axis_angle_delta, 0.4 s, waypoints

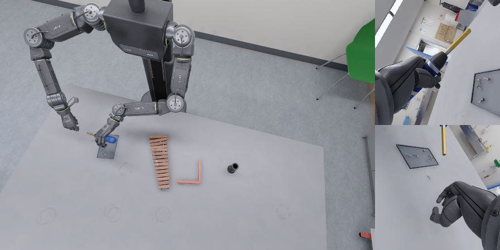R 484 -313 48, -8 -5 -100, 83 54 -9, 4, tips 14 27 91, 15 51 92, 5 36 62, -8 34 55, -17 33 50. L 565 -87 124, 66 11 -74, -65 57 -50, 0, tips 14 -48 100, 18 -59 104, 4 -34 103, -10 -49 102, -23 -48 91. Base. Camera 780 371 1137, -40 -5 -92, -24 97 5

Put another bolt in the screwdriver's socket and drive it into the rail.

right position: 0.0 0.1 0.0; gripper: 0.5; thumb: 0.0 0.0 0.0; index: 0.0 0.0 0.0; middle: 0.0 0.0 0.0; ring: 0.0 0.0 0.0; little: 0.0 0.0 0.0
left position: 0.0 0.0 0.1; rotation: -0.06 1.00 -0.06 0.1; thumb: 0.0 -1.2 -0.6; index: 0.0 0.3 -0.1; middle: 0.1 0.5 -0.3; little: 0.0 0.0 0.0
base: -0.2 -0.4 1.0
